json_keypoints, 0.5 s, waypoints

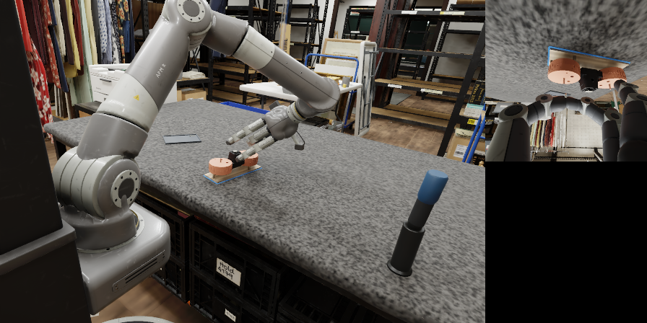R 592 5 104, -1 74 -67, -100 -1 0, 0, tips 0 -11 158, 30 95 176, 0 8 160, -30 95 176. Base. Camera -186 -488 427, 76 52 -40, 59 -81 7
{"arm": {"points": [592.8, -83.8, 184.4, 601.9, 5.4, 104.1, 581.9, 5.2, 104.1], "thumb": [0.0, -11.1, 157.7], "index": [30.3, 94.9, 176.0], "middle": [0.0, 8.0, 159.9], "ring": [-30.3, 94.6, 176.1]}, "base": [0.0, 0.0, 0.000]}

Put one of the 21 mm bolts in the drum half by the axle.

{"arm": {"points": [589.0, -96.0, 150.7, 600.7, -4.9, 72.9, 580.7, -4.5, 72.9], "thumb": [0.0, -5.3, 153.8], "index": [30.3, 94.5, 176.2], "middle": [0.0, -1.6, 154.3], "ring": [-30.3, 95.2, 176.0]}, "base": [0.1, 0.0, 0.000]}
